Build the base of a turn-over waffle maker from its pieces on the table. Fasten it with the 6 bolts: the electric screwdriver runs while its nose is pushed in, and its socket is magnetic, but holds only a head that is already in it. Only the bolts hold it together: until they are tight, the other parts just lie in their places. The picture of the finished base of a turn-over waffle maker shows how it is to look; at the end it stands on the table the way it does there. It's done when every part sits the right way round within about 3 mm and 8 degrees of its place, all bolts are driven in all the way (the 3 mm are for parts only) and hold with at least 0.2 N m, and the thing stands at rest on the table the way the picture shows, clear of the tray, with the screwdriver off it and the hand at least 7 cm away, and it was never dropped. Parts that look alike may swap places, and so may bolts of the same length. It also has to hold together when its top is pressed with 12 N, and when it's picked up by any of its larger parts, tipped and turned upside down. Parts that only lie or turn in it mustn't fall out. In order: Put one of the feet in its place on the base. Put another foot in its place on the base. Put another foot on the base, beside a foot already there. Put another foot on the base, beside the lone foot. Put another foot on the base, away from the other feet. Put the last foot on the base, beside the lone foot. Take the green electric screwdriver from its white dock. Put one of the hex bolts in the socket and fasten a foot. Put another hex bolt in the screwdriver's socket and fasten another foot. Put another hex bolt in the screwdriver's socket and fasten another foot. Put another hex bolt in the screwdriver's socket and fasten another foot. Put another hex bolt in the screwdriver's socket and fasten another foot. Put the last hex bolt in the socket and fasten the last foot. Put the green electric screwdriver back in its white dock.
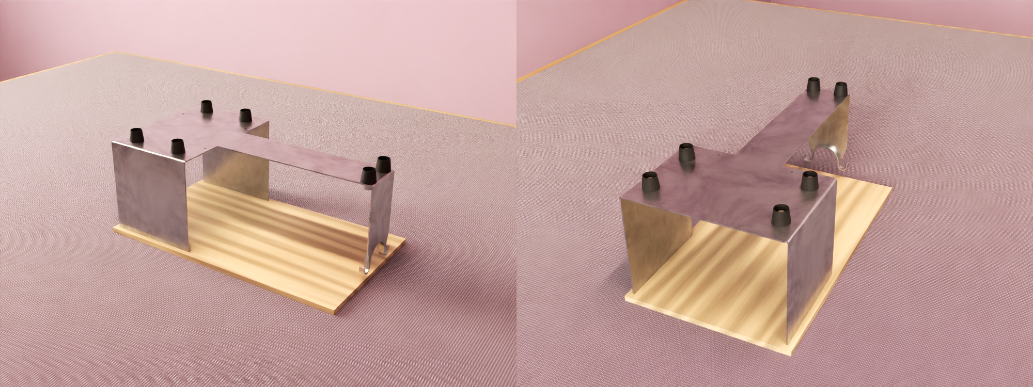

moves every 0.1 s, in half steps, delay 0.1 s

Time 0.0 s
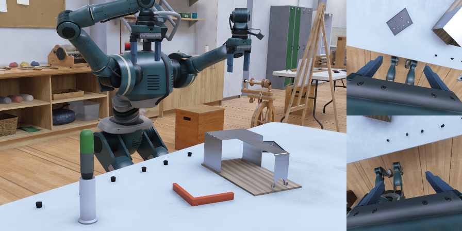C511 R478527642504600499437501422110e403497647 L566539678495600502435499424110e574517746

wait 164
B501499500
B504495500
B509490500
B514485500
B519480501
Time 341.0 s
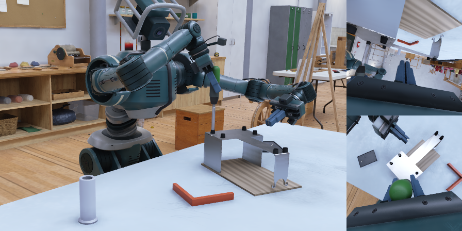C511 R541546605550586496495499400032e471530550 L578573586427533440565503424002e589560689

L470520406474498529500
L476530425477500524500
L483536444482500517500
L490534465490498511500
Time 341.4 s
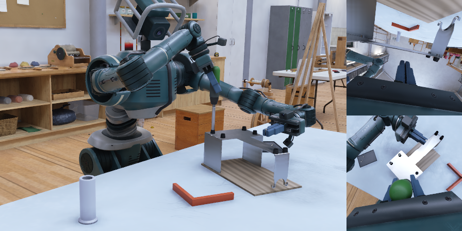C511 R541546605550586496495499400032e472530550 L572578568423507436564502423002e579568670

L495528482494498506500e483510475
L500520494497500501500
R502508501 L503512499
hold
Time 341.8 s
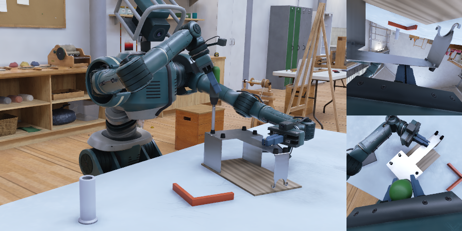C511 R541546605550586496495499400032e472531551 L571583565424501435565501424002e574571663

L500502500
hold
hold
R500506500
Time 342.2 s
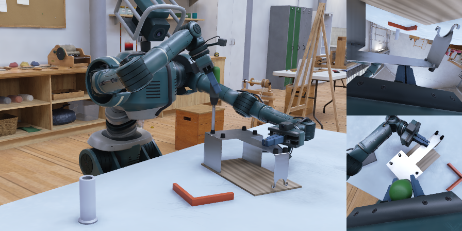C511 R541546605550586496495499400032e472531551 L571583565424501435565501424002e573570662

hold
hold
hold
hold
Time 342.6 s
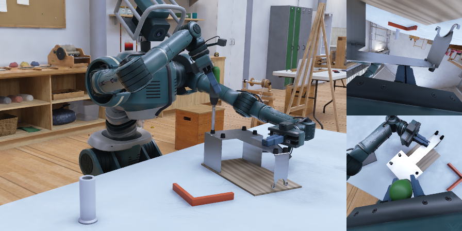C511 R541546605550586496495499400032e472531550 L571583565424501436565501424002e573570662

hold
hold
hold
hold
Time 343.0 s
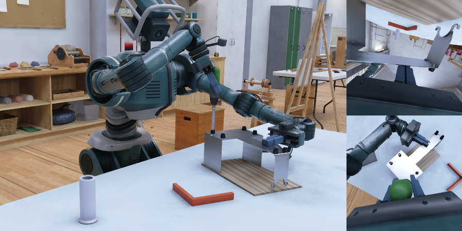C511 R541546605550586496495499400032e472531550 L571583565424501436565501424002e573570662

hold
hold
hold
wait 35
L501502498
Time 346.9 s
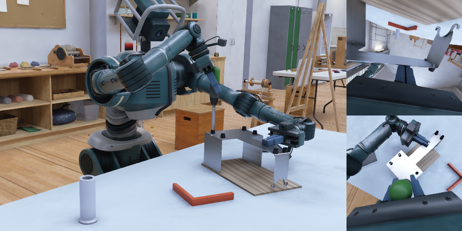C511 R541546605550586496495499400032e472531550 L571583565424501435565501424002e573570662

R502502501 L501506498
R502498501 L500510500
R502496501 L500510500
R502492501
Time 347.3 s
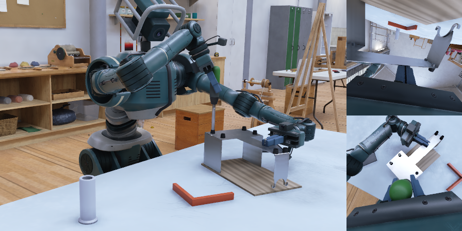C511 R541546605550586496495499400032e472531551 L571583565424500436564501424002e573570662

R502480501
R500470500
R501472496
R511470485500504500500
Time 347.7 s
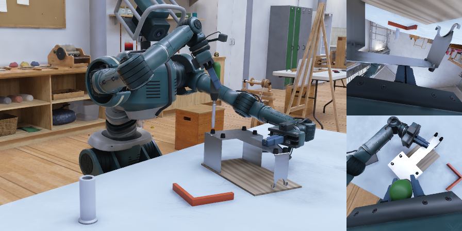C511 R541542605550587497495500400032e472529551 L571583565424500436564501424002e573570662

R529462469500508500500
R545460452500510500500
R555466434500512500500
R563474424501512498500
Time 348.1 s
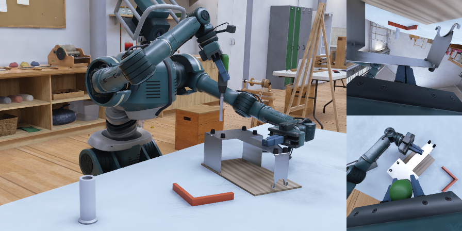C511 R548535597549587494489500401032e473526553 L571583565424500436564501424002e573570662

R568488421499514497500
R572498422498514499500
R575502425500514500500
R572508427501514498500
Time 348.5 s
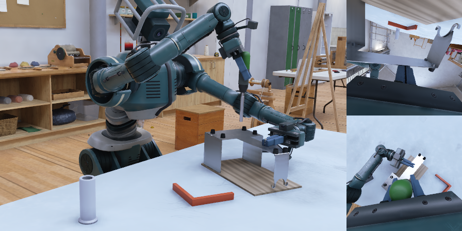C511 R563532581548587490479500402032e477525555 L571583565424500436564501424002e573570662

R567516429499514497500
R557524441498512499500
R541530459498508499500
R523528476
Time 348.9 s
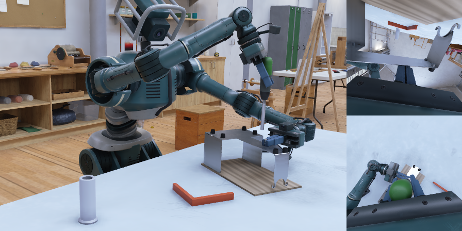C511 R576536567547587485470500405032e484525559 L571583565424500436564501424002e573570662

R507518492501502498500
R501510498
hold
hold
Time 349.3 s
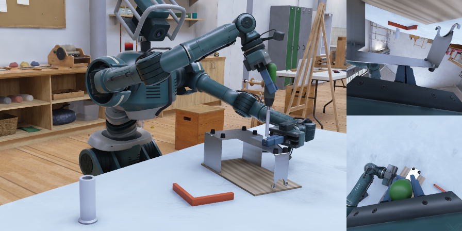C511 R578540565548586484469500405032e485527559 L571583565424500436564501424002e573570662

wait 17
R498500499
R494504498
R494506498
R496506499
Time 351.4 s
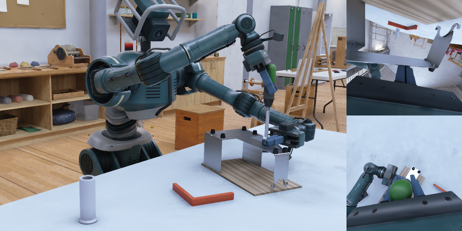C511 R578541565548586484469500405032e484528559 L571583565424500436564501424002e573570662

R498506499
R501508498
R501508498
R501510498
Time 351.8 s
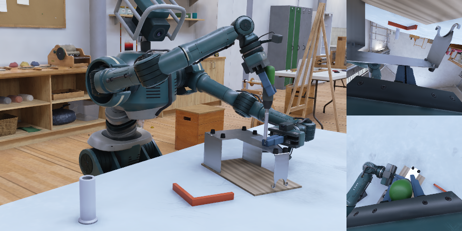C511 R577542565548586484469500405032e483528558 L571583565424500436564501424002e573570662

R500506500
R500508500
hold
R501508498
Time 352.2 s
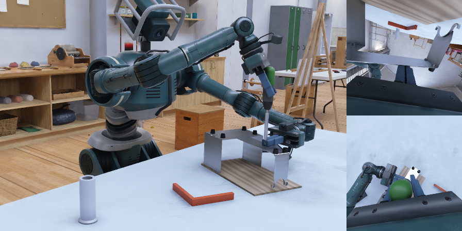C511 R577542565549586484469500405032e483529558 L571583565424500435565501424002e573570662

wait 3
R501504498
R500502500
R500502500
R500502500
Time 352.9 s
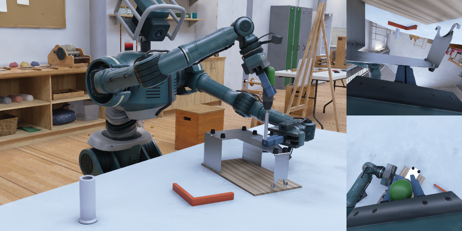C511 R577542565549586485469500405032e483529558 L571583565424500435565501424002e573570662

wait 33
L500510500503500499514
L500510500503500499513
hold
hold
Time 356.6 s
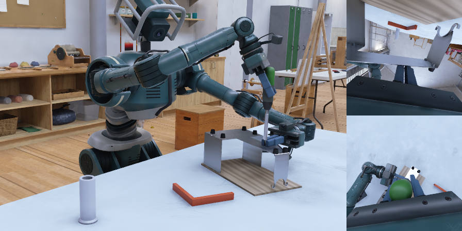C511 R577542565548586485469500405032e483529558 L572583564424500435565501424010e573570662

hold
R501492498 L505506504
R501486498 L510500509505500497500
R500476500 L515488524509500497500
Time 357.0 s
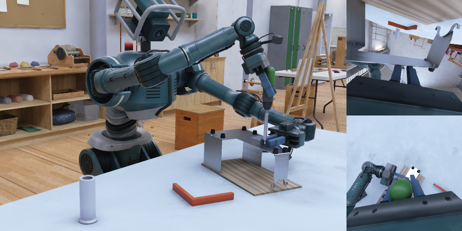C511 R577542565548586485469500405032e483529558 L572583565423500436564501423015e573570662

R498472499 L518476542515498494500
R497476503 L519472563524498491500
R493484508500498500500 L520478582531498489500
R481486521500494500500 L519488597536496486500
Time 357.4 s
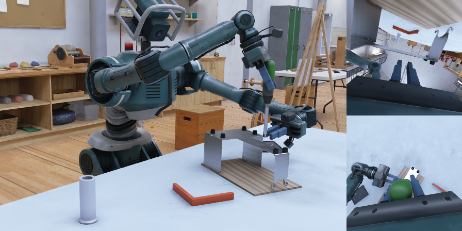C511 R577538565548586485469500405032e484526559 L576579575425514436566509425015e581569674

R464484534500490500500 L518496605540494486500
R445486547500486500500 L519498609540492486500
R433490556500484500500 L519502609540490486500
R425498562499482502500 L522506608541490484500
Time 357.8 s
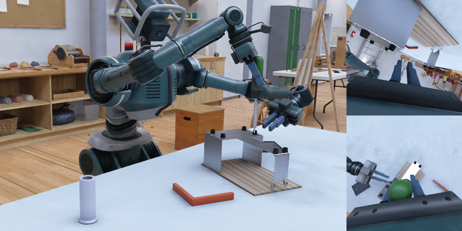C511 R568535573549586488477500403032e479526556 L580578598431540439572522434015e590561697

R425502564499480502500 L522506606539490483500
R432508560499482502500 L520510605539488483500
R443512551502484501500 L518512607539486483500
R461516536502490501500 L521514610537484483500
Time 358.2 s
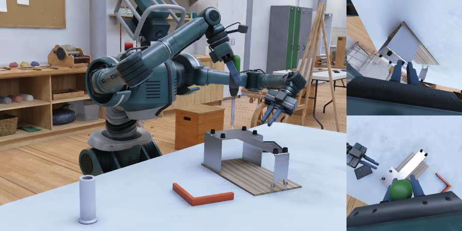C511 R552536586550586494490499400032e471527551 L584580621443564448580530449015e591553715

R474520521502494501500 L524518615536484480500
R487516508 L525520616536482480500
R495510503 L527522612534482480500e475476570
R498506499e502506501 L527526612535480478500
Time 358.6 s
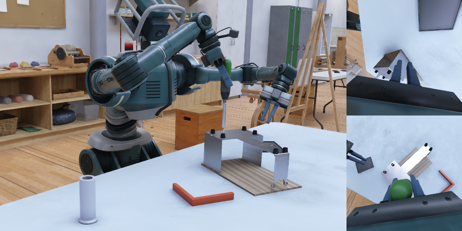C511 R548539590550586497494500400032e468530549 L589583645460583461591529469015e587547732

L525532609533480477500e469492563
L523540602531480476500
L523544596529480476500
L520558587529478476500
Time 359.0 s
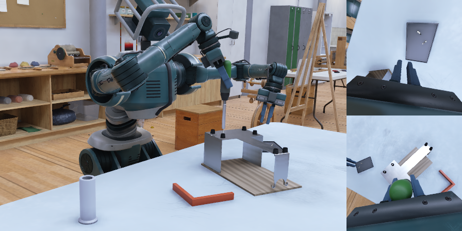C511 R547540590550586497494500400032e468530549 L594591668481595477598517489015e581545747

R500498500 L516564573525480476500
L512562554519484481500
L507552538516486484500
L504536520509492490500
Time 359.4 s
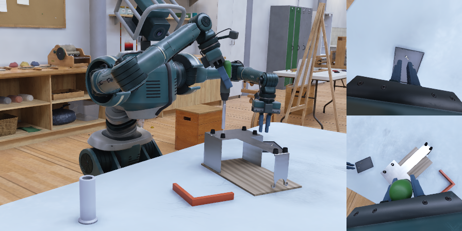C511 R547540590550586497494500400032e468530549 L597602681497599490600504503015e575546755

L501522509504496495500
L501510504
hold
hold
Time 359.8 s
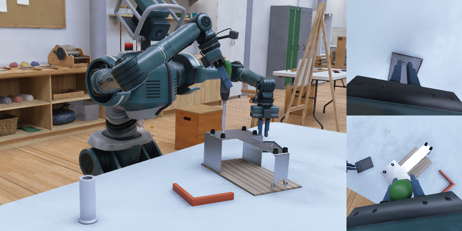C511 R548540590550586497494500400032e468530549 L598608684502600495600498508015e574547756

hold
hold
hold
hold
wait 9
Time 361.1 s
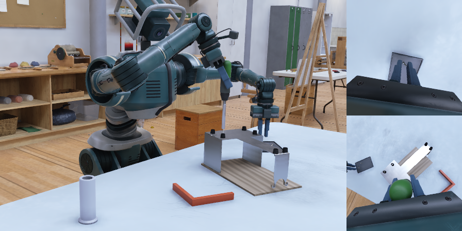C511 R548540590550586497494500400032e468530549 L598608684502600495600498507015e574547756

hold
hold
hold
hold
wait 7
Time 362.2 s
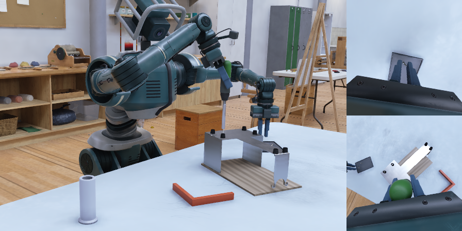C511 R548540590550586497494500400032e468530549 L598608684502600495600498507015e574547756

hold
hold
hold
hold
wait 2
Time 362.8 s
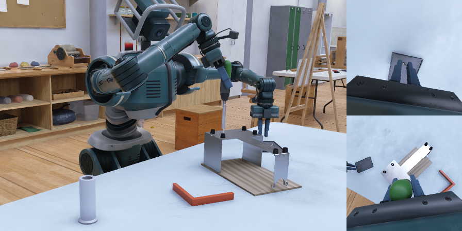C511 R548540590550586497494500400032e468530549 L598608684502600495600498507015e574547756

hold
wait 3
R500502500
R499504502
R499504502
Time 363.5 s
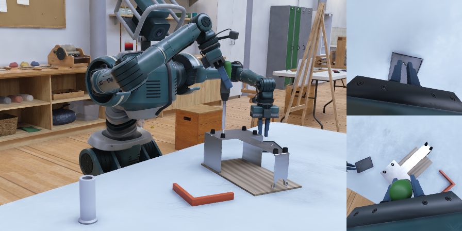C511 R548541590550586497494500400032e468530549 L598608684502600495600498508015e574547756

R500502500
hold
R498500499
hold
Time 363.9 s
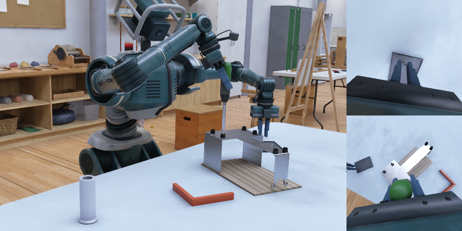C511 R548541590550586497494500400032e468531549 L598608684502600495600498507015e574547756

R499502502
hold
R500500500
hold
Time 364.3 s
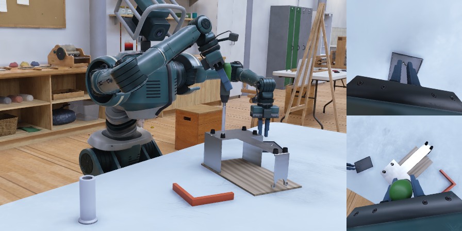C511 R548542590550586497494500400032e468531549 L598608684502600495600498508015e574547756

R500500500
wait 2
R499498502
R497500501
hold
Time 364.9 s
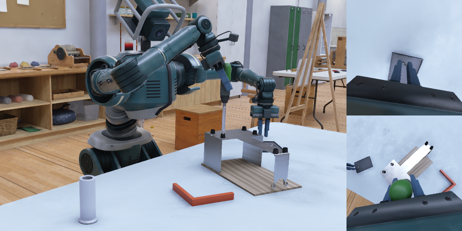C511 R548542590550586497494500400032e468531549 L598608684502600495600498507015e574547756

hold
hold
R500500500
hold
hold
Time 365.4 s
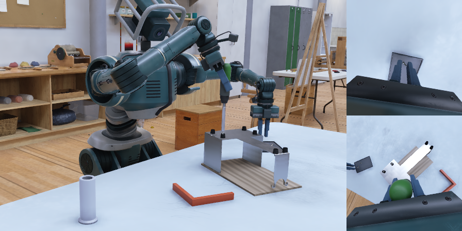C511 R547542590550586497494500400032e468532549 L598608684502600495600498507015e574547756

R500498500
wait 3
Re508510502
hold
hold
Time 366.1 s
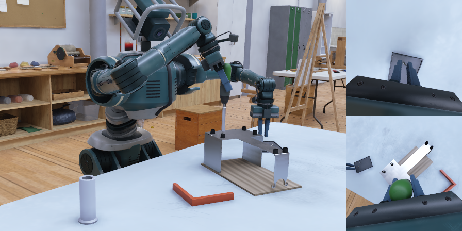C511 R547542590550586497494500400032e468532549 L598608684502600495600498508015e574547756

hold
hold
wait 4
R500500500
hold
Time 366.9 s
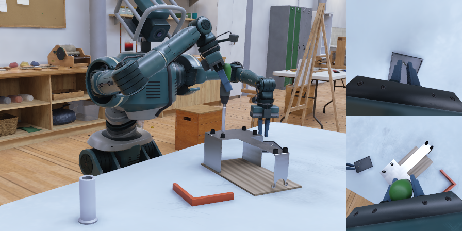C511 R548542590550586497494500400032e469533549 L598608684502600495600498508015e574547756

hold
hold
R500500500
hold
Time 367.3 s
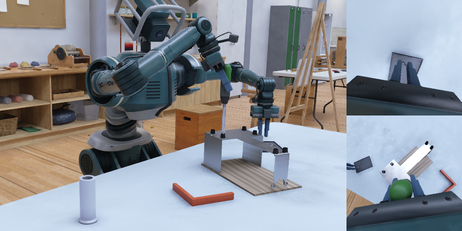C511 R548543590550586497494500400032e469533549 L598608684502600495600498508015e574547756

hold
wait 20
R497500501 L500500500500502500500
R496504501 L500500500500508500500
R496506501 L501500498500518500500
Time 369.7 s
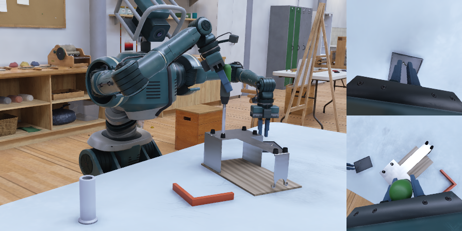C511 R548543590550586497494500400032e469533549 L598608684502600495600498507015e574547756

R497504501 L501498498500530500500
R500502500 L501498498500542500500
R500502500 L503496499500550500500
L503496497500556500500
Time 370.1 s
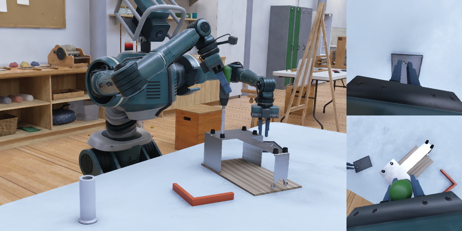C511 R547544590550586497494500400032e468534548 L598607684501600494599498486015e574547755

R502500501 L503496497500558500500
L503498497501560498500
R499500502 L503498497501560498500
L501496496500560500500e504492495
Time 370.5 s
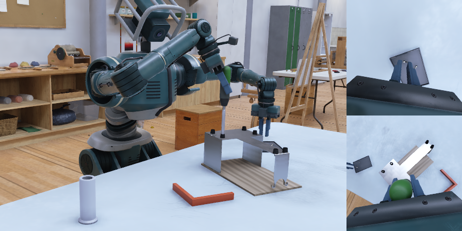C511 R547545590550586497494500400032e468534548 L599607683499600494587498451015e575548755

R497498501 L503496497500558500500
R496498501 L503498497500558500500
R496498499 L501500496500558500500
L501498496500560500500
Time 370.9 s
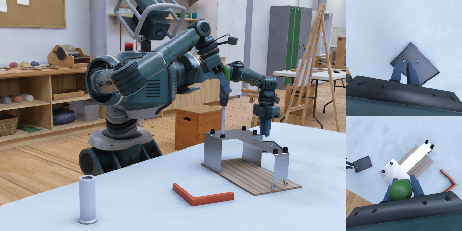C511 R547544591551586497494500400032e468534548 L599606682497600496553498415015e576547754

R501498498499500502500 L501498496500560500500
L503498497500558500500
L503498497500558500500
R502498501 L501498496500558500500
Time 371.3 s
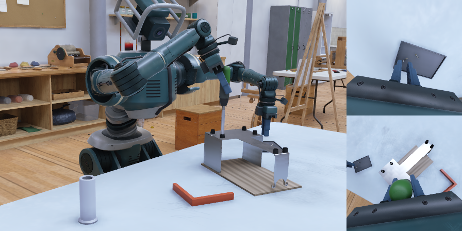C511 R547544590550586497494500400032e468534548 L599606681495600497517498401015e576547753

L502498494500560500500
R501498503 L502498494500558500500
L502500494500556500500
L501502496500550500500
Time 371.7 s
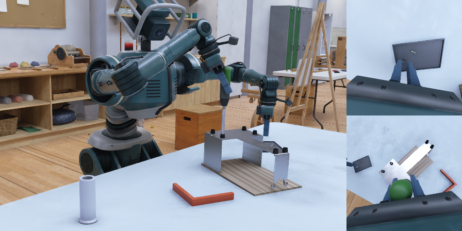C511 R547545590550587497494500400032e468534548 L600605680495600499473498404015e577547752

R498498499 L503506499500540500500
L503508499500528500500
L500508500500516500500
L500506500500508500500
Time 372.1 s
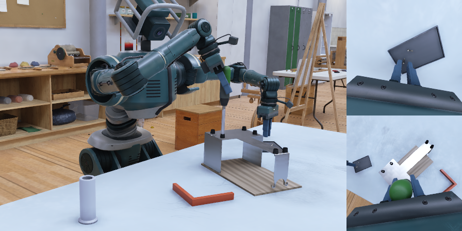C511 R547544591550587497494500400032e468533548 L600606679495600502441498419015e577548751

hold
hold
hold
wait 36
L500504500
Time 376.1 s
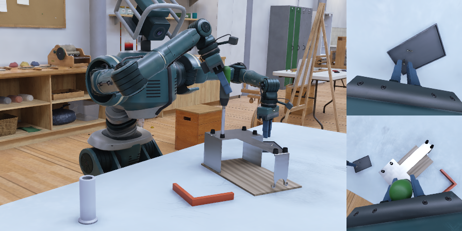C511 R547544590550587497494500400032e468533548 L600607679495600502438498421015e577548751

L501510498
R499500502 L501514498
L500516500
R497500501 L502518501
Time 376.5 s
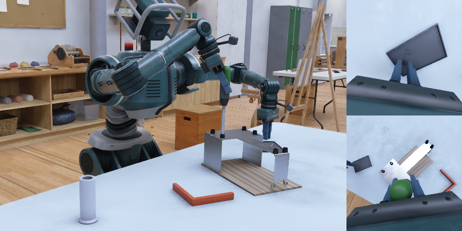C511 R547544591550587497494500400032e468533548 L600609679494600502438498421015e578548751

R496500499 L503520499
R499500497 L501518498
L500514500
R503500499 L500510500
